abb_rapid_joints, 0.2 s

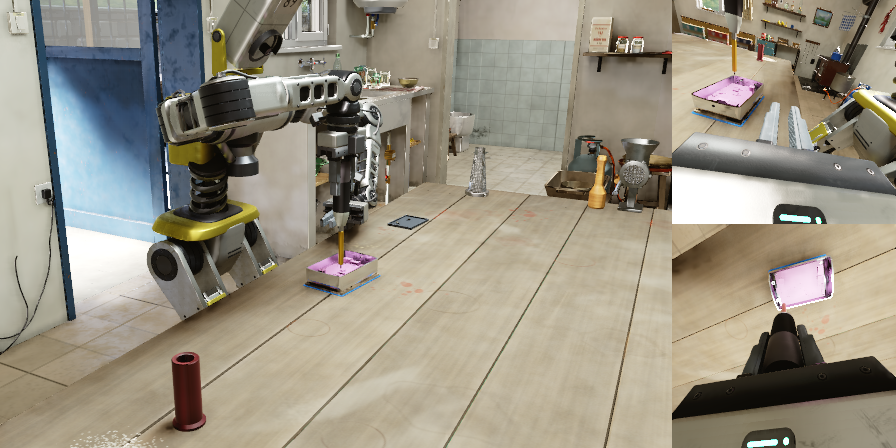R joints 105 37 -92 115 -75 91 -93, 369 -108 233, -1 1 -100, 16 99 0, 36. L joints 56 70 -115 119 10 41 -155, 232 92 87, 0 -100 -6, -100 0 -1, 14. Torso joints 371. Base. Camera 967 -1302 553, -44 85 -29, 89 46 1
T_ROB_R: MoveAbsJ [105.4,37.2,-92.0,115.0,-75.1,91.4,-93.4], vmax, fine, tool0;
T_ROB_R: g_MoveTo 36.5;
T_ROB_L: MoveAbsJ [55.9,70.3,-114.7,119.1,10.2,40.7,-154.9], vmax, fine, tool0;
T_ROB_L: g_MoveTo 14.4;
Set_torso [370.8];
Set_base [0.0,0.0,0.0];

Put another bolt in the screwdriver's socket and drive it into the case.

T_ROB_R: MoveAbsJ [105.0,37.9,-92.1,114.7,-75.6,91.4,-94.7], vmax, fine, tool0;
T_ROB_R: g_MoveTo 26.5;
T_ROB_L: MoveAbsJ [55.8,70.2,-114.7,119.1,10.2,40.8,-155.0], vmax, fine, tool0;
